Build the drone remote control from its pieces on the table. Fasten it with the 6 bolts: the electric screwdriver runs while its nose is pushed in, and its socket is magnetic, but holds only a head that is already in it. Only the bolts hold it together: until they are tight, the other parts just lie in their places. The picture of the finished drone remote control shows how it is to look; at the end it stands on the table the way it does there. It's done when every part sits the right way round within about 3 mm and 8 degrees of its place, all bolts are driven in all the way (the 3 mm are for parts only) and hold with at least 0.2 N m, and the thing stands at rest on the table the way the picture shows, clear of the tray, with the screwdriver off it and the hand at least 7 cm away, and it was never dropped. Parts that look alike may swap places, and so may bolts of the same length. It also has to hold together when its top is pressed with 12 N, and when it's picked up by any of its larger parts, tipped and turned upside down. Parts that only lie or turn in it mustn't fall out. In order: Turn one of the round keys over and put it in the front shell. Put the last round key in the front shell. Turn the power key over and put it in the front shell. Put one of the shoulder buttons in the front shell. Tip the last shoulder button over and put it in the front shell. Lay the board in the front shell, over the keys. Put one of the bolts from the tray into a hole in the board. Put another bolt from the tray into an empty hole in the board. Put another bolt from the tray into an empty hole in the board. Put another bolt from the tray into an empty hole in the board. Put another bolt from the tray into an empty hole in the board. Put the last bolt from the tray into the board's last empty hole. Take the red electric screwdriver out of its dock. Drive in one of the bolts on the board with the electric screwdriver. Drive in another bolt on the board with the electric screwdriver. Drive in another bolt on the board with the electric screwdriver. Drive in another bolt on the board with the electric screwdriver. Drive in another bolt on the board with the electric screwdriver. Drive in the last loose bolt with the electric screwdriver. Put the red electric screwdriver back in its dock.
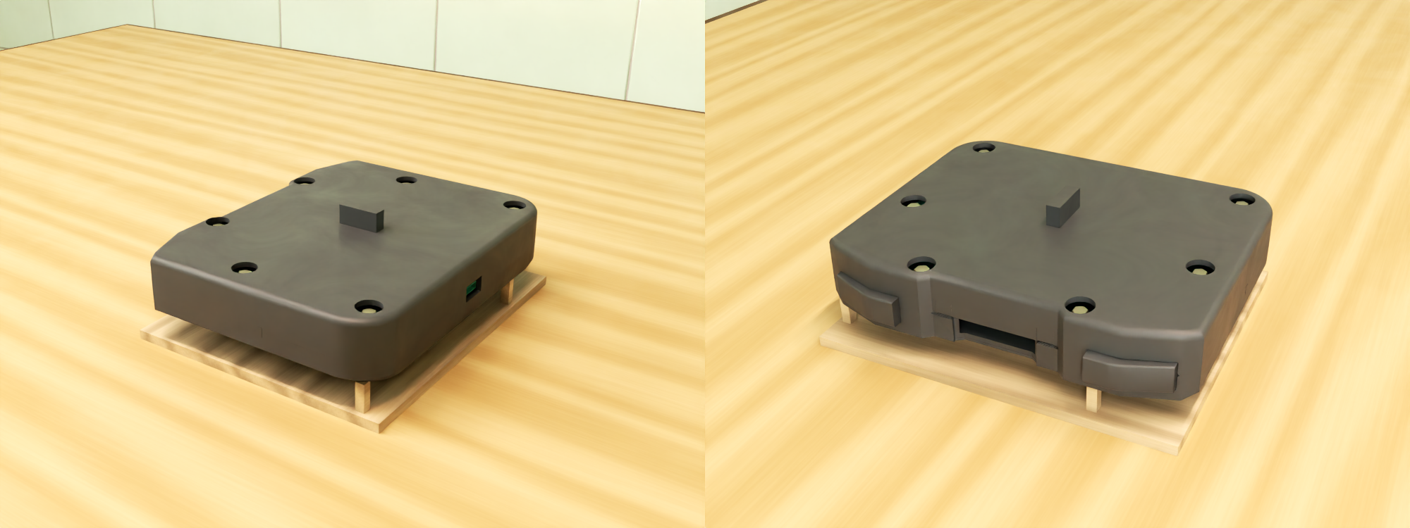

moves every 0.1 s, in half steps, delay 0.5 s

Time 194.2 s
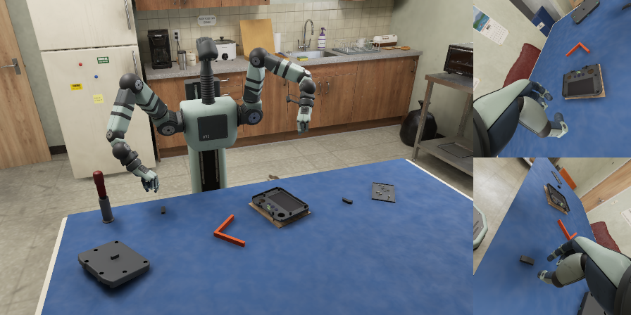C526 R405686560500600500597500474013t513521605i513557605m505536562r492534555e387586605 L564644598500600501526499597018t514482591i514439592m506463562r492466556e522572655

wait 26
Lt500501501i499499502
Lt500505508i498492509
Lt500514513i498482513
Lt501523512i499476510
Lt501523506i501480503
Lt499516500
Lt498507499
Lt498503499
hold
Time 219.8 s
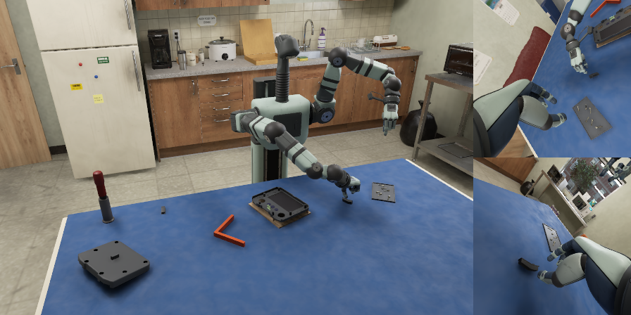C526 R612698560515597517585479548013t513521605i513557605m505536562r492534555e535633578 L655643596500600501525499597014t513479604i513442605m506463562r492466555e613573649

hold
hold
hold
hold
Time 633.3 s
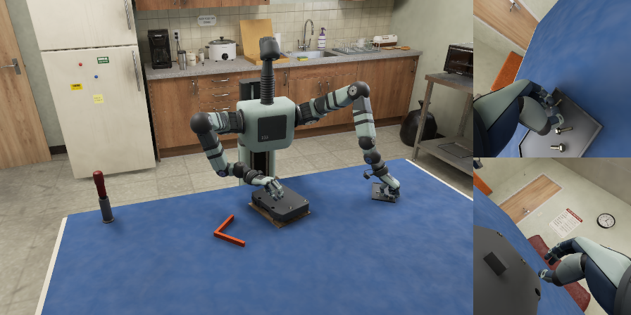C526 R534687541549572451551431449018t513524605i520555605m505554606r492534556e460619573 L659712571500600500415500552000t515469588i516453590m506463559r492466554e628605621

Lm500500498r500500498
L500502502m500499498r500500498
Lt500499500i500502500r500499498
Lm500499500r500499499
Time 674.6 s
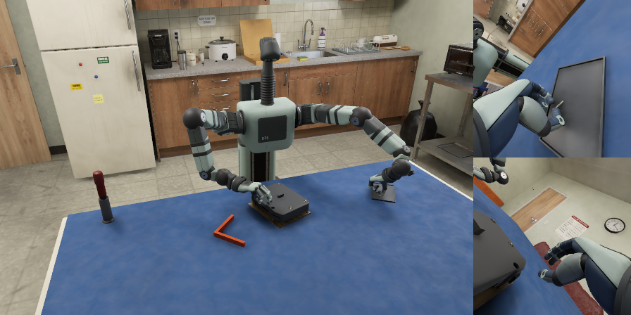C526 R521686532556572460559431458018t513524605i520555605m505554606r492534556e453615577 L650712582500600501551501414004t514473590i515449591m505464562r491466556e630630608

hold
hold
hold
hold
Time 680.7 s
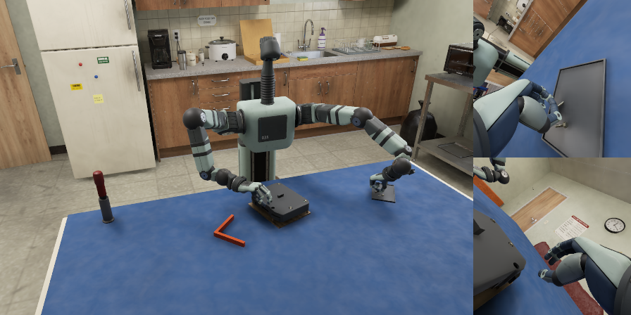C526 R521686532556572460559431458018t513524605i520555605m505554606r492534556e453615577 L650709582500600501551501414000t514465590i516456591m506463554r491465548e631630609

L500460502
L500476502
L500488504
hold
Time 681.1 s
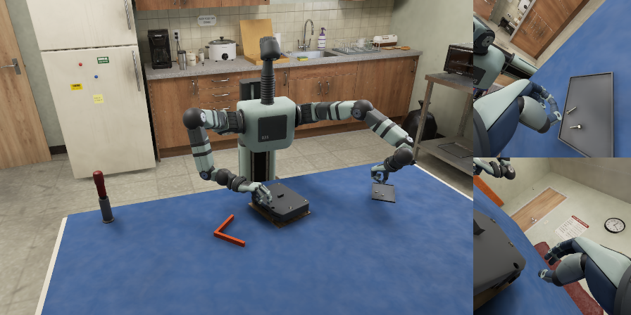C526 R521686532556572460559431458018t513524605i520555605m505554606r492534556e453615577 L650697582500600501551501414000t514465590i517457591m506462554r491465548e631622612

hold
hold
hold
hold
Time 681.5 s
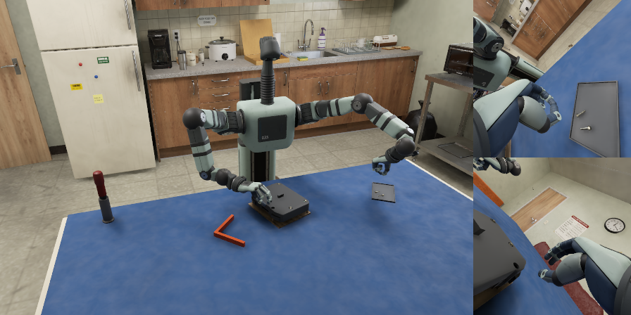C526 R521686532556572460559431458018t513524605i520555605m505554606r492534556e453615577 L650688582500600501551501414000t514465590i516457591m506462553r491464547e632617615

hold
Lt501495497i501504498
Lt501496498i500503499
Lt501497498i500502499m500500501
Lt501497499r500501501
Lm500500502r500501502
Lt501497499m500500502
Lm500501502r500501502
Li500502499m500501502
Lm500500502r500500501
Lt500498498r500500501
hold
Lm500500501
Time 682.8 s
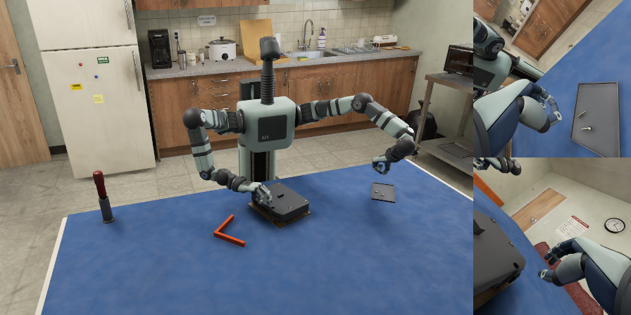C526 R521686532556572460559431458018t513524605i520555605m505554606r492534556e453615577 L650688582500600501551501414000t514465591i516456591m506463555r491465549e632616615

Lr500500501
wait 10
R489494507500504500500 L488496497498500502500
R474490516500508500500 L473494491495500506500
R453482526500514500500 L451492485493502511500
R436478534500520500500 L432490477492502515500
R423474543498522500500 L418488474490502517500
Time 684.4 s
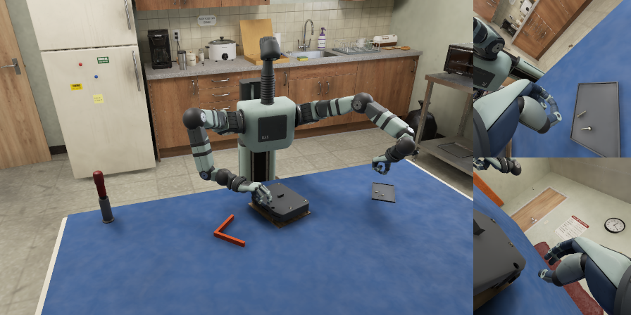C526 R521686532556572460559431458018t513524605i520555605m505554606r492534556e453615577 L650688582500600501551501414000t514465590i516456591m506463557r491465551e632616615

R417474546500524500500 L412488471488502519500
R415480548500524500500 L409488469488502521500
R415490546500522500500e441496569 L411490469488502521500
R424504541500518500500 L411490467488502521500
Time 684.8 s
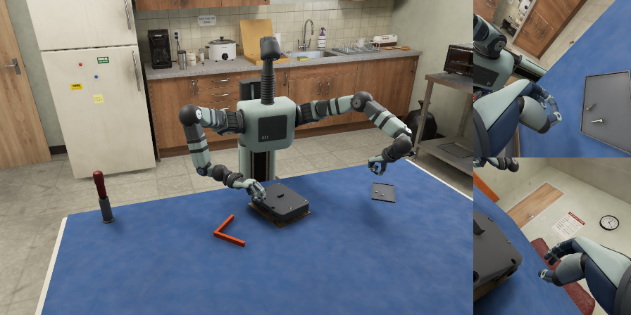C526 R514684536553572456555431453018t513524605i520555605m505554606r492534556e448613580 L642687579494600497550501414000t514465590i516456591m506463557r491465551e631615615

R436518534500512500500 L409490469488504521500
R458524522 L409492469490504521500
R479526512500502500500 L405492466490502521500
R493518505 L407492469490502521500
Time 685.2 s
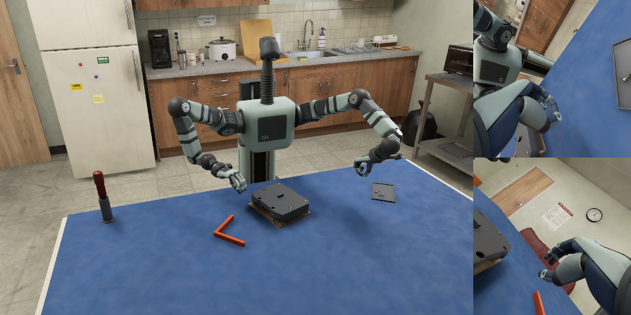C526 R495679545544572447546431444018t513524605i520555605m505554606r492534556e436608593 L622684571479597489549501413000t514465590i516456591m506463557r491465551e628612614

L406492471488502521500
L406492471488502519500
L404492470490502519500
L405494468490502519500
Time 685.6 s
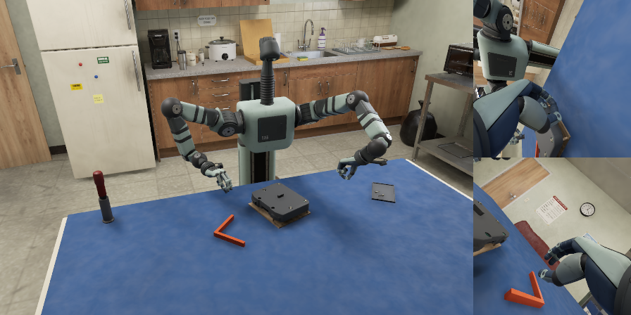C526 R483683551540572443541431441018t513524605i520555605m505554606r492534556e427611601 L601682563464592482546501411000t514465590i516456591m506463557r491465551e626613612

L409498469490502519500
L411500469490502519500
L411500469492502517500
L411502469492500515500
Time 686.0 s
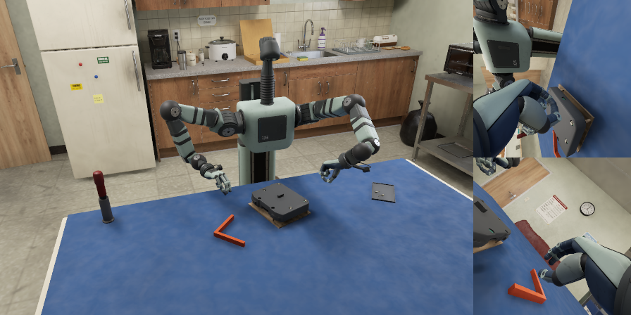C526 R483685552540572443541431441018t513524605i520555605m505554606r492534556e426614601 L580680556451584476545500411000t514465590i516456591m506463557r491465551e621615607

L409506467492500515500
L407508467492502515500
L407510467493502513500e442556476
L417516470495500508500
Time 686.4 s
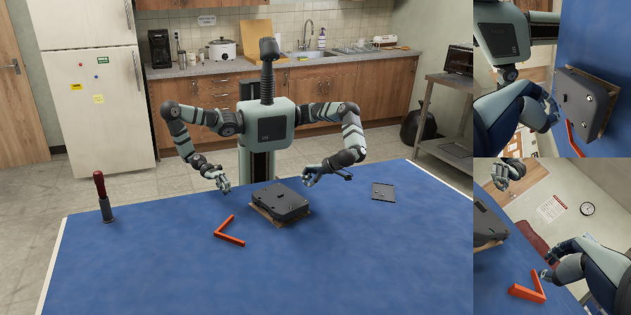C526 R483685552540572443541431441018t513524605i520555605m505554606r492534556e426614601 L559680548440574472543501410000t514465590i516456591m506463557r491465551e614622601

L434524475
L455526484498500502500
L475522491
L490512499
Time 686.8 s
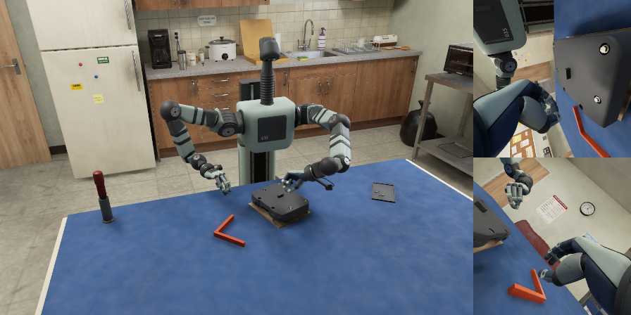C526 R483685551540572443541431441018t513524605i520555605m505554606r492534556e426614601 L538681540431566469542501409000t514465590i516456591m506463557r491465551e603633595

L498504504
hold
hold
L502498502
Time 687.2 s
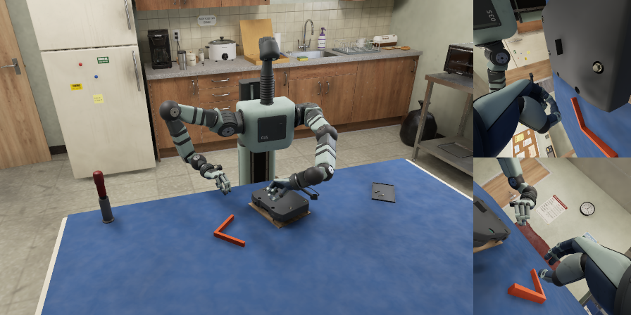C526 R483685551540572443541431441018t513524605i520555605m505554606r492534556e426614601 L524686535429564469541501409000t514465590i516456591m506463557r491465551e590644591

hold
hold
hold
hold
hold
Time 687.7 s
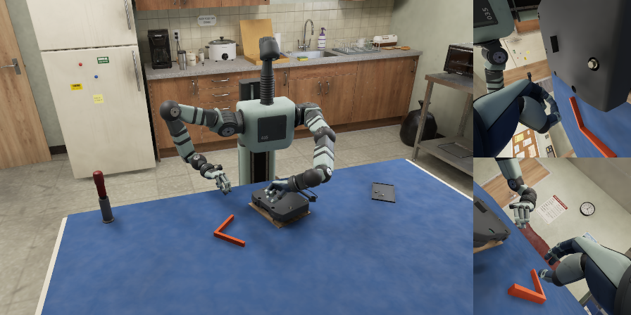C526 R483685552540572443541431441018t513524605i520555605m505554606r492534556e426614601 L523687534430564468541501409000t514465590i516456591m506463557r491465551e588646591

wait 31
L505504507
L511516511
L515522514
L513522515
L509514511500498500500
hold
hold
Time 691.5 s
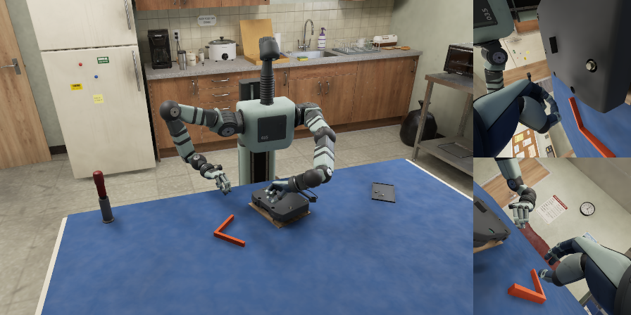C526 R483685552540572443541431441018t513524605i520555605m505554606r492534556e426614601 L524689535430564468542501409000t514465590i516456591m506463557r491465551e589646591

hold
hold
hold
hold
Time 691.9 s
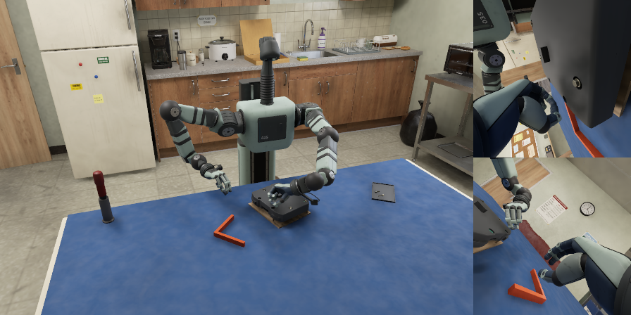C526 R483685552540572443541431441018t513524605i520555605m505554606r492534556e426614601 L526693536430564468542501409000t514465590i516456591m506463557r491465551e592646592

hold
hold
hold
hold
hold
hold
hold
L502498504
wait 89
L502488504
L502478504
L502476504
L502480504
hold
hold
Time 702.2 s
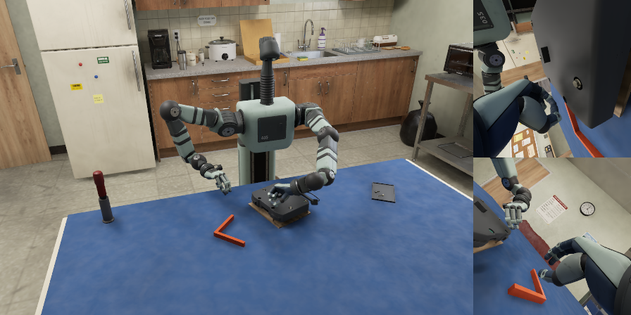C526 R483685552540572443541431441018t513524605i520555605m505554606r492534556e426614601 L526692536430564468542501409000t514465590i516456591m506463557r491465551e592645592

L500498504
hold
hold
hold
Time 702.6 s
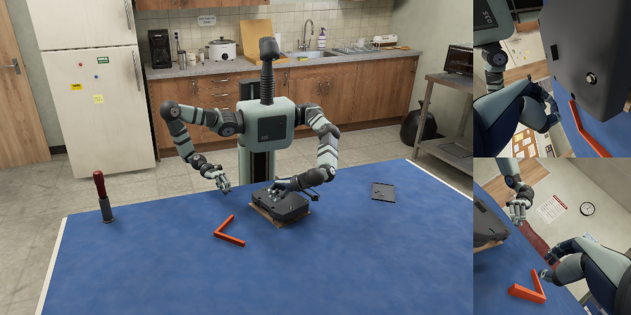C526 R483685552540572443541431441018t513524605i520555605m505554606r492534556e426614601 L526688536430564468542500409000t514465590i516456591m506463557r491465551e593642592

hold
B498501500
B491508500
B479518500
L507494509 B469526500
B463530500
B464530500
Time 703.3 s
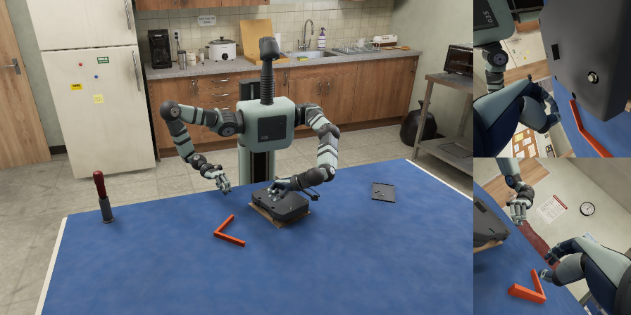C526 R483685552540572443541431441018t513524605i520555605m505554606r492534556e426614601 L526688537430564468542501409000t514465590i516456591m506463557r491465551e593642592

B470525499
B483515499
hold
hold
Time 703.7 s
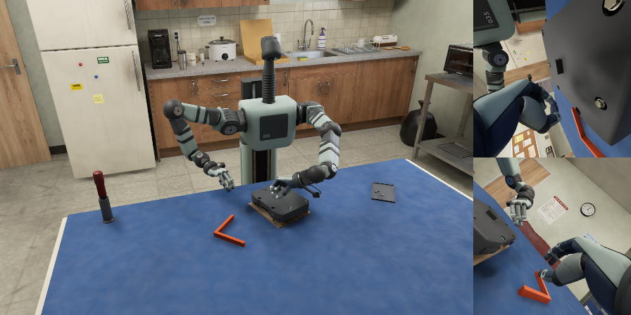C526 R487685561540572444541431440018t513524605i520555605m505554606r492534556e430614611 L530688545430564468542501409000t514465590i516456591m506463557r491465551e598642601

hold
hold
hold
hold
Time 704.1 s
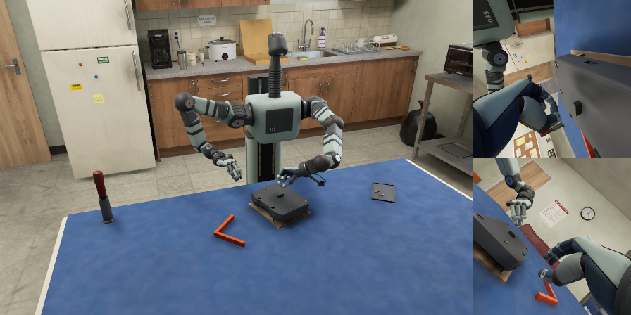C526 R495684577539572443541431441018t513524605i520555605m505554606r492534556e437614626 L538687562430563467542500409000t514465590i516456591m506463557r491465551e604643616

hold
L500500502
hold
hold
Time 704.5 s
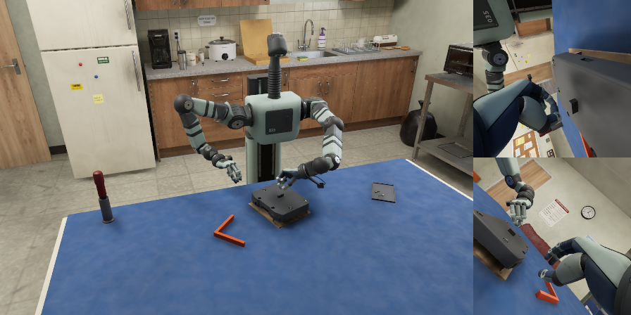C526 R494685575540572443541431440018t513524605i520555605m505554606r492534556e437614626 L537688560430564468542501409000t514465590i516456591m506463557r491465551e604643616

hold
hold
hold
hold
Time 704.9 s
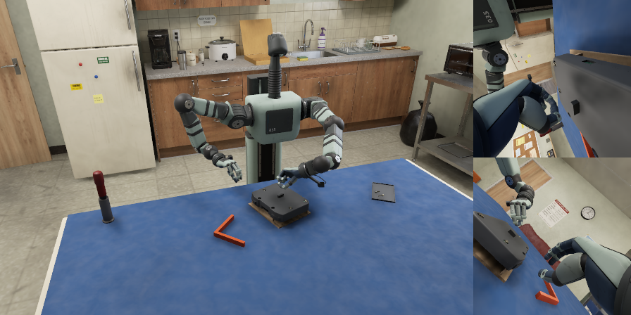C526 R494685576540572443541431440018t513524605i520555605m505554606r492534556e437614626 L537688561430564468542501409000t514465590i516456591m506463557r491465551e604643616

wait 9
L506498505500498500500t501498499i500501499
L517494508502492496500t501501500i500498500m500500502r500501501
L533490509503486492500t500507501i499492500r500501503
L553486513505480490500t500510501i499490501m499499503r500501504
L569484517509472487500t500509501m500500502
L577482517510468485500t500506500m500500502
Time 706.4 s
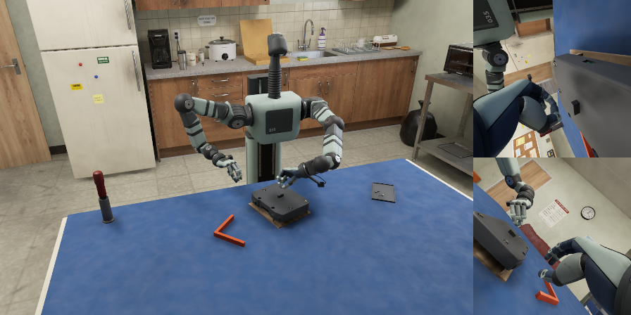C526 R494685576540572443541431441018t513524605i520555605m505554606r492534556e437614626 L537688561430564468542501409000t514465590i516456591m506463557r491465551e604642616

L576482519511468487500
L579484518513470487500m500500502
L579486516513470487500
L579484516513468487500
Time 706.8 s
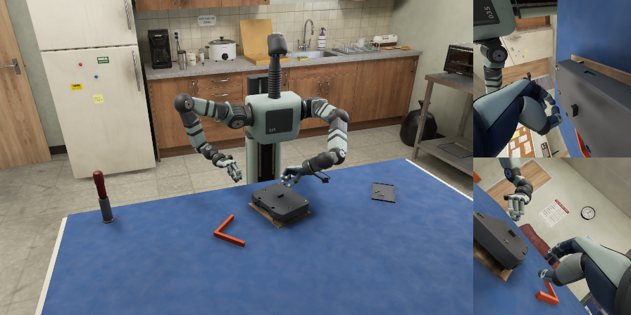C526 R494685576540572443541431441018t513524605i520555605m505554606r492534556e437614626 L544687562437568463551501414001t514470591i515450591m506463559r491466554e610632618

L579482518515468487500
L581482516515468489500
L583482514515470491500
L583484514517470492500
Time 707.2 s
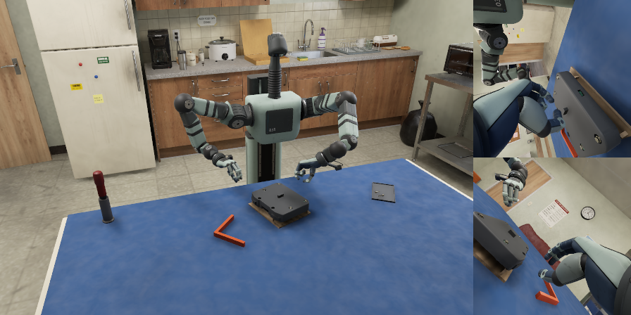C526 R494685576540572443541431441018t513524605i520555605m505554606r492534556e437614626 L562683565454577456571501429009t514476591i515446592m506463562r491466555e618615625

L583486516517468492500e533482533
L583486518517468494500
L583486518517468496500
L585488514518468496500
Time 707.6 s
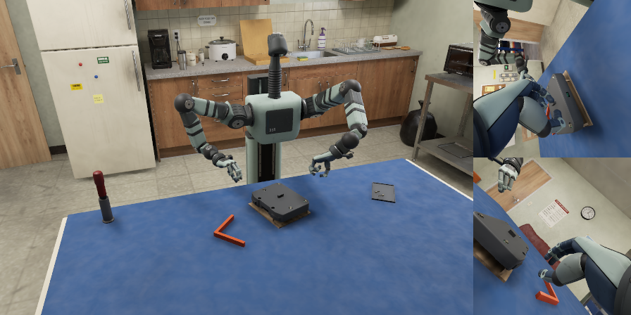C526 R494685576540572443541431441018t513524605i520555605m505554606r492534556e437614626 L580680568473585456586501449009t514476591i515446592m505463563r491466555e624605633

L587488512518468496500
L591488513518468498500
L593486515518470498500
L595488517518470500500
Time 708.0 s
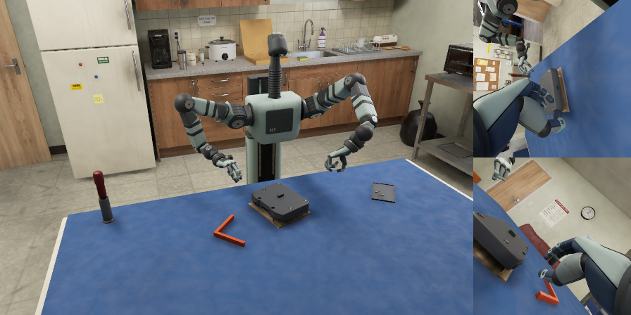C526 R494685576540572443541431441018t513524605i520555605m505554606r492534556e437614626 L599677571487592462596501471009t514476591i515446592m505463563r491466555e631600641

L597490515516470502500
L599492518516470502500
L599496520516470502500
L601496520516472504500
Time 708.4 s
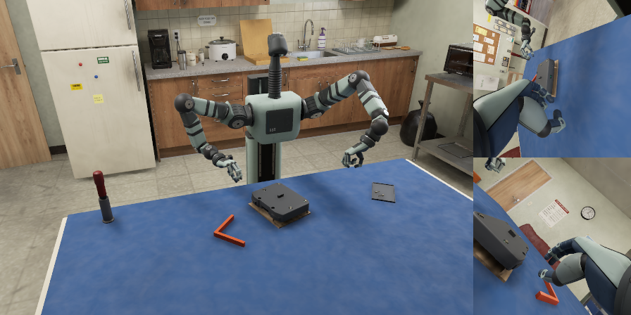C526 R494685576540572443541431441018t513524605i520555605m505554606r492534556e437614626 L618675574498596474600501496009t514476591i515446592m505463563r491466555e638600647

L597498519514476503500
L599502518512478503500
L595504515510482503500
L581510514506490503500
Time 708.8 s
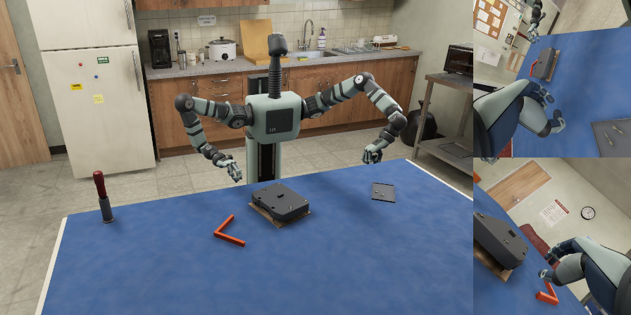C526 R494685576540572443541431441018t513524605i520555605m505554606r492534556e437614626 L640673578502599486598501518009t514476591i515446592m505463563r491466555e645603652

L563516512502496500500
L539520510
L519518508
L506510505
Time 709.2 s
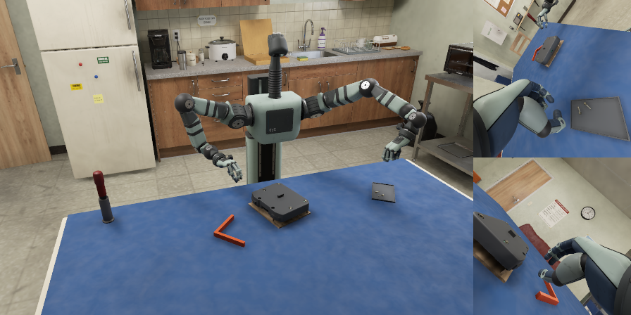C526 R494685576540572443541431441018t513524605i520555605m505554606r492534556e437614626 L662673582500600498593501538009t514476591i515446592m505463563r491466555e653612654

hold
hold
hold
hold
